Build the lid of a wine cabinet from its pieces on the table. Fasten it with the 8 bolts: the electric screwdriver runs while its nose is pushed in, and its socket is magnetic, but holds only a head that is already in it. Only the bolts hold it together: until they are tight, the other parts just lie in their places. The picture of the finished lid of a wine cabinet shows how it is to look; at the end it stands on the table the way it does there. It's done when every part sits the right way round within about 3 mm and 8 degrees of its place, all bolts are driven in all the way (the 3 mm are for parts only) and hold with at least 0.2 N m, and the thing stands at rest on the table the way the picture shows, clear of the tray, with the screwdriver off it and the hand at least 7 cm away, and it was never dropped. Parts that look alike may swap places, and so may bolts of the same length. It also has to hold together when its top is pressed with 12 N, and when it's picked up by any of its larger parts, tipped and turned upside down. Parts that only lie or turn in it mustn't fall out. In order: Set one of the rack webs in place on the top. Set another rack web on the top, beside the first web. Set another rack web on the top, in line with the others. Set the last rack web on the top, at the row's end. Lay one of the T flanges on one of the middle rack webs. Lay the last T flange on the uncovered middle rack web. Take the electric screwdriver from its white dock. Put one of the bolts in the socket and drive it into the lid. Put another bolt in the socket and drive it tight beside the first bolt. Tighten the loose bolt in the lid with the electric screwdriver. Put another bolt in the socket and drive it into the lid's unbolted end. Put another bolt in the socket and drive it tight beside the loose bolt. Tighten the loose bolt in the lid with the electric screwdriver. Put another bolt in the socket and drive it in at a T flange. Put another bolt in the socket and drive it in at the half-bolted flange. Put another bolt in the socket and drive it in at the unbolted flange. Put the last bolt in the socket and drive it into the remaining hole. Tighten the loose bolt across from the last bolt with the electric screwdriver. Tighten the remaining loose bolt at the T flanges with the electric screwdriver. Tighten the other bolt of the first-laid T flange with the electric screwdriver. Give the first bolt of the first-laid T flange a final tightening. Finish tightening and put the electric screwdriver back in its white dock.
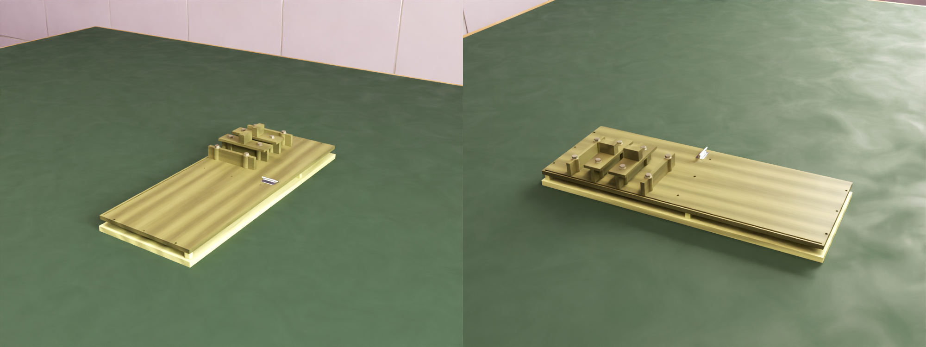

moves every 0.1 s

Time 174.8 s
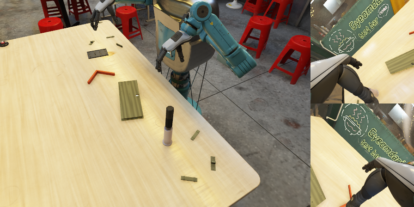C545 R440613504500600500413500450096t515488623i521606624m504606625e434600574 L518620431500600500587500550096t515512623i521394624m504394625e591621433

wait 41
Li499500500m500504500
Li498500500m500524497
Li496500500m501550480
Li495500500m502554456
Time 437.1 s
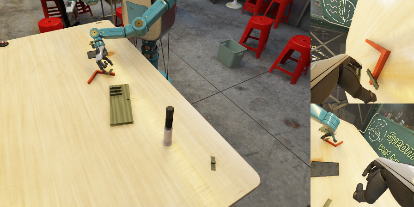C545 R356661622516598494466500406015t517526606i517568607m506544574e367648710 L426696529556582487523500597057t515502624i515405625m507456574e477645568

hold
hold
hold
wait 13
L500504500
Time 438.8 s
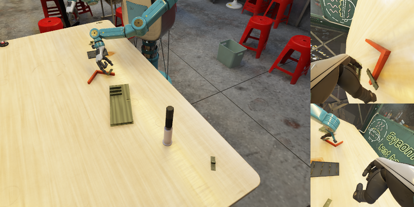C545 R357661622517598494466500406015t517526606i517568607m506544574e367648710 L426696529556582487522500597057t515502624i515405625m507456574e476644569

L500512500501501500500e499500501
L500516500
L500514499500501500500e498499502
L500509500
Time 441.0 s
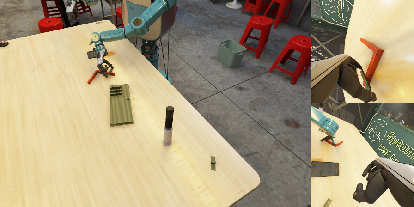C545 R357661622517598494466500406015t517526606i517568607m506544574e367648710 L426703529556582487524500597053t515500624i515407625m507456574e476644570

Lt500488500i500512500
Lt500497500i500502500
Lt500494500i500505500m500500498
Lt500491500i500509500m500500497
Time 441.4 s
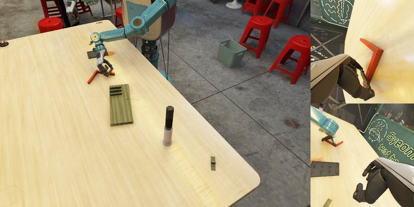C545 R357661622517598494466500406015t517526606i517568607m506544574e367648710 L426703529556582487524500597043t515493624i515413625m507456573e476644570

Lm500500497
Lt501490500i501510500m500500497
Lm500500497
Lm500500497
Lm500500497
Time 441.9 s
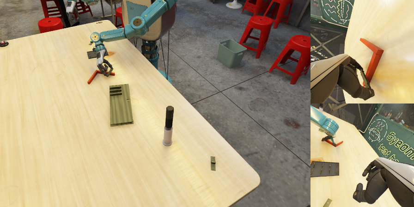C545 R357661622517598494466500406015t517526606i517568607m506544574e367648710 L426703529556582487524500597042t515492624i515414625m507456568e476644570

Lm500500497
Lm500500497
Lm500500497
Lm500500497
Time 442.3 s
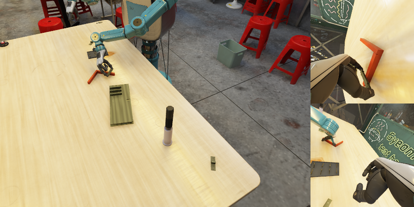C545 R357661622517598494466500406015t517526606i517568607m506544574e367648710 L426703529556582487524500597042t515492624i515414625m507456564e476644570

Lm500499498
hold
Lt500490500
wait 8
L500497500
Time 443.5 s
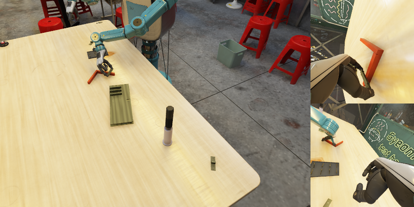C545 R357661622517598494466500406015t517526606i517568607m506544574e367648710 L426703529556582487524500597043t515492625i515414625m507455563e476644570

L500490500e502493492
L500483499501502502500
L501480499504506507500
L503480499507509511500
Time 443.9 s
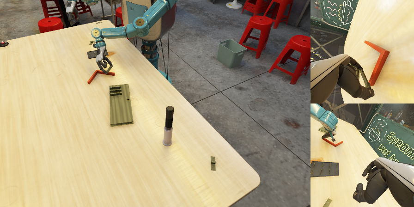C545 R356661622517598494466500406015t517526606i517568607m506544574e367648710 L426696529549586487529498596043t515492625i515414625m507455563e480642564

L503483500509511512500e535496472
L502485500509511512500
L502486500508511513500
L502486500508511513500
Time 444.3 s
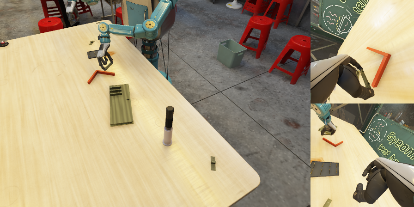C545 R356661622517598494466500406015t517526606i517568607m506544574e367648710 L426690529531595491545494589043t515492625i515414626m507455563e494641553

L502486500508511512500
L502485499508511512500e528504490
L502484499508510512500
L502486499507508510500
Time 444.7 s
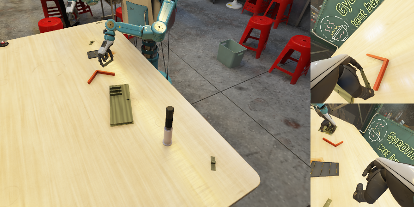C545 R357661622517598494466500406015t517526606i517568607m506544574e367648710 L426683529513599498559494580043t515492625i515414626m507455563e507643549

L501492500
hold
L500500500500500500500
hold
hold
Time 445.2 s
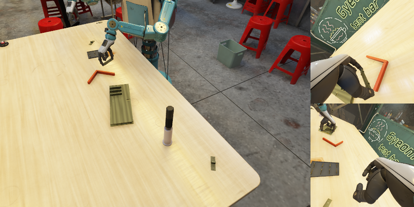C545 R357661622517598494466500406015t517526606i517568607m506544574e367648710 L426682529510599499561494579043t515492625i515414626m507455563e509642548

Lt501491500
B501505496
B503514490
B505525482
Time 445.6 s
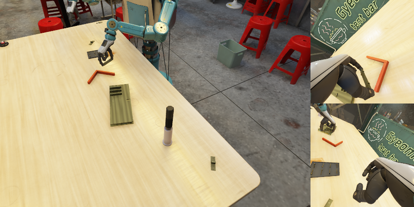C545 R358661622517598494464500407015t517526606i517568607m506544574e370648710 L426682528511599499563494577043t515492625i515414626m507455563e510642546

B507536474
B510545467
B512552461
L500500499 B513557457
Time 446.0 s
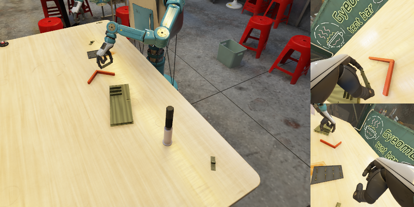C545 R368661621516598492454500411015t517526606i517568607m506544574e387648707 L426682519510599498571494570043t515492625i515414626m507455563e511642530

B514561454
B515564453
B515564452
B514562453
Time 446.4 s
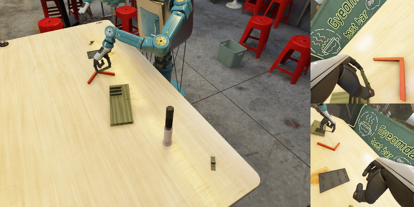C545 R382661616514598490442500419015t517526606i517568607m506544574e412648700 L424682508510599497580494559043t515492625i515414626m507455563e509642507

B513559456
B512554460
B511547465
B509539471
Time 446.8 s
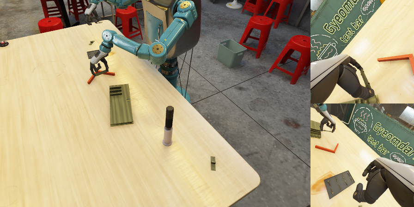C545 R392661612513598488432500426015t517526606i517568607m506544574e433648690 L421682499510599496587494550043t515492625i515414626m507455563e505642487

B506530478
B504519485
B502508493
hold
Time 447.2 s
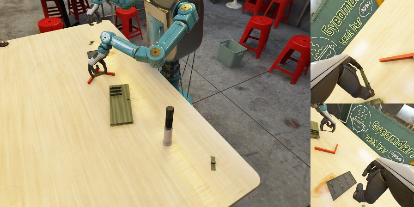C545 R395661610513598488430500429015t517526606i517568607m506544574e441648686 L419682496509599495588494546043t515492625i515414626m507455563e503642479

hold
hold
hold
hold
hold
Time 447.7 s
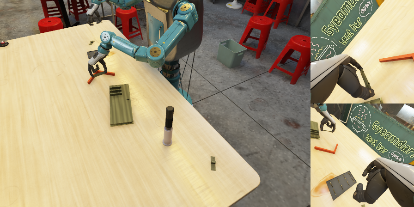C545 R395661610513598488430500429015t517526606i517568607m506544574e441648686 L420682497509599495588494546043t515492625i515414626m507455563e503642480

hold
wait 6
L504501496502501501500
L509503489506502502500
L515504481511503504500
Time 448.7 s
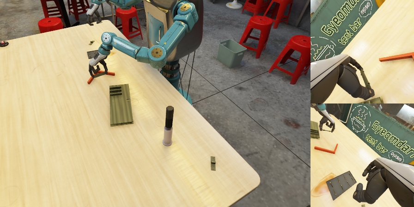C545 R394661610513598488430500429015t517526606i517568607m506544574e441648686 L421683495508600499589494545043t515492625i515414626m507455563e506643477

L520504475515504506500
L521503473517504507500
L521503473518504507500
L519503475518505506500
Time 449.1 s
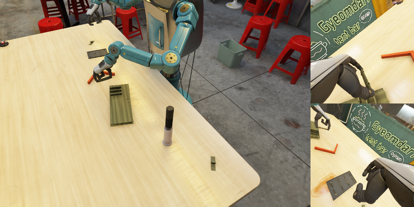C545 R395661610513598488430500429015t517526606i517568607m506544574e441648686 L429684485500598521592492538043t516492625i515414626m507455563e523645470

L518503476518505506500
L517503477518505507500
L517503478518504507500
L517504479518504507500
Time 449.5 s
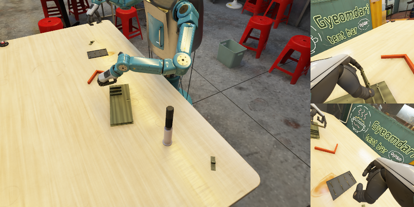C545 R395661610513598488430500429015t517526606i517568607m506544574e441648686 L436685477493589545595492529043t516492625i515414626m507455563e535646467

L516506479518505507500
L515508480518505507500
L513510483518505507500
L511515485517504506500
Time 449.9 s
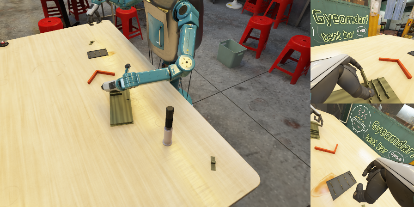C545 R395661610513598488430500429015t517526606i517568607m506544574e441648686 L443687469489573567598496521043t516492625i515414626m507455563e538649469

L508520487517504506500
L505521492513504505500
L502519498507503503500
L501514500503501501500
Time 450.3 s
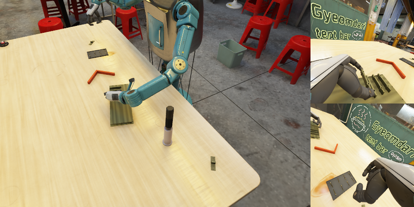C545 R395661610513598488430500429015t517526606i517568607m506544574e441648686 L445695466488559580599499516043t516492625i515414626m507455563e530653473

Lt500491500
hold
hold
hold
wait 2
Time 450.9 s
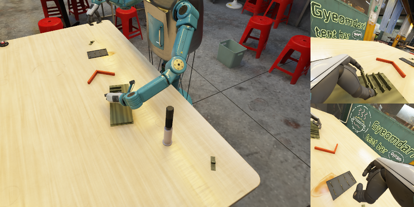C545 R395661610513598488430500429015t517526606i517568607m506544574e441648686 L445697466487558581599499516043t515492625i515414626m507455563e528654473

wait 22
L502504498
L504508496500499500500
L504510496
L502509498
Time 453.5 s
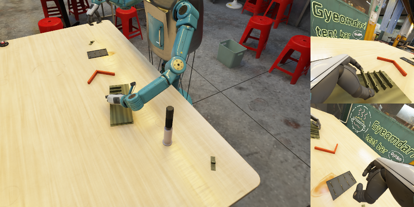C545 R395661610513598488430500429015t517526606i517568607m506544574e441648686 L446699465487558581599499517043t515492625i515414626m507455563e528654474

L501506500
hold
L500501500
hold
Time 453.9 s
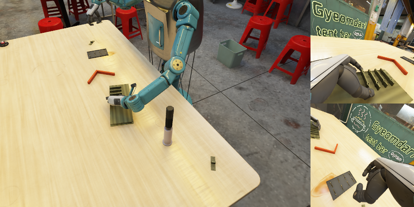C545 R395661610513598488430500429015t517526606i517568607m506544574e441648686 L446701465487558581599499517043t515492625i515414626m507455563e527654474

hold
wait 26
L500501500
L500502501
hold
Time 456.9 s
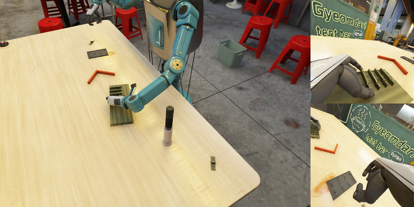C545 R395661610513598488430500429015t517526606i517568607m506544574e441648686 L446701465487558581599499517043t515492625i515414626m507455563e527655474

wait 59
Lt500494500i500506500
Lt500499500i500501500
Lt500501500i500499500
Lt500502500i500498500
Lt500502500i500498500
Lt500503500i500498500
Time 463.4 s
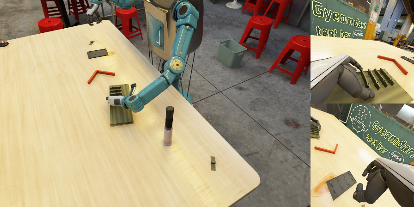C545 R395661610513598488430500429015t517526606i517568607m506544574e441648686 L446701465487558581599499517046t515494625i515412625m507455563e527655474

Lt500505500i500495500m500501503
Lm500501506
hold
Lm500500506
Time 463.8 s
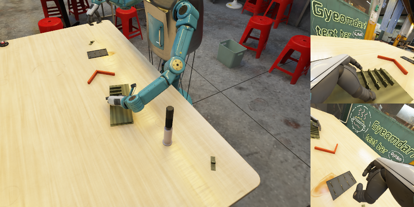C545 R395661610513598488430500429015t517526606i517568607m506544574e441648686 L446701465487558581599499517052t515499625i515407625m507456568e527655474

L500497500m500500505
L500491500m499500505
L500485499
L501482499
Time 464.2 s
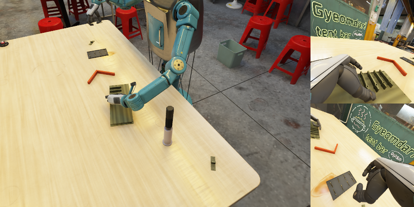C545 R395661610513598488430500429015t517526606i517568607m506544574e441648686 L446698465487558580599499517053t515499625i515407625m506456574e529654473

L501483500
hold
L500497500
L499500500500500501500
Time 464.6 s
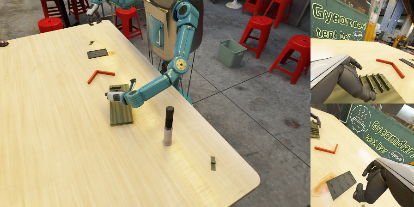C545 R395661610513598488430500429015t517526606i517568607m506544574e441648686 L447694465487558580599499517053t515499625i515407625m506456574e531653472

hold
L500500500
hold
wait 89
R498503502500499500500t500501500i500499500
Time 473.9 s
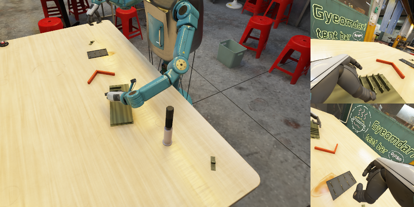C545 R395661610513598488430500429015t517526606i517568607m506544574e441648686 L446694465486558580599500517053t515499625i515407625m506456574e531654472

R495508505500498501500t500504499i501496499m500500498
R490515511501496501500t500507498i501493497m500500497
R485523518501493502500t500508498i501492497m500500497
R480530523502489503500t500498501i499502501m500500502
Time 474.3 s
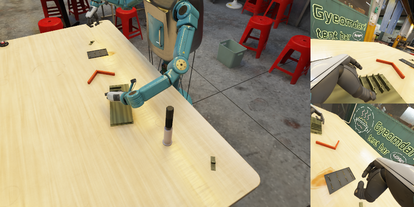C545 R390668616512599490436500423004t517533604i518561605m507544571e443650687 L446694465486558580599500517053t515499625i515407625m506456574e531654472

R476533526502486504500t500495502m500500502
R474534528503484505500
R474536528503483506500m500500501
R475536526503483506500
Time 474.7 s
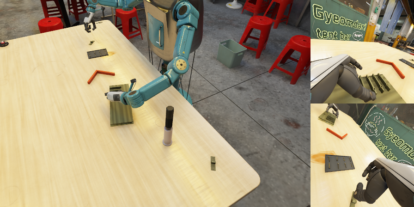C545 R379683628507600495455499411012t517527606i517566607m507544574e444651687 L446694465486558580599500517053t515499625i515407625m506456574e531654472

R478536522503484505500
R483535518503486505500
R489533513503488504500
R494528507502491503500
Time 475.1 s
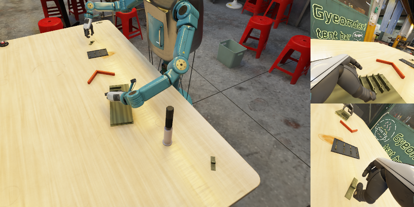C545 R372697635502600499473500404013t518527606i517566607m507544574e441653683 L446694465486558580599500517053t515499625i515407625m506456574e531654472

R498522503501495502500
R500515501501498501500
R500508501
hold
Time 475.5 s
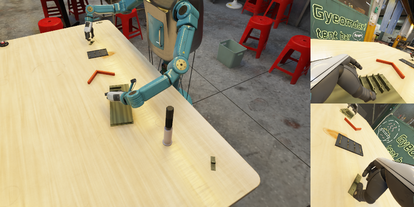C545 R372703635500600500476500403013t518527606i517566607m507544574e441655681 L446694465486558580599500517053t515499625i515407625m506456574e531654472

hold
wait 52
R499504499
R498509498
R498512498
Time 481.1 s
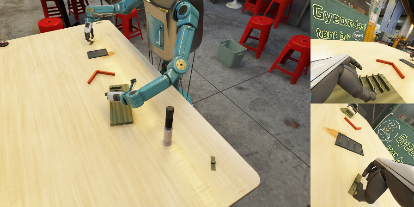C545 R372704635500600500476500403013t518527606i517566607m507544574e441655680 L446694465486558580599500517053t515499625i515407625m506456574e531654472

R499512498
R500510499
R500508500
hold
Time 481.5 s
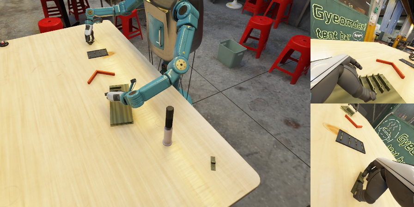C545 R371708634500600500476500403013t518527606i517566607m507544574e441657679 L446694465486558580599500517053t515499625i515407625m506456574e531654472

R500502500
hold
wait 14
Rt500505500i500496500
hold
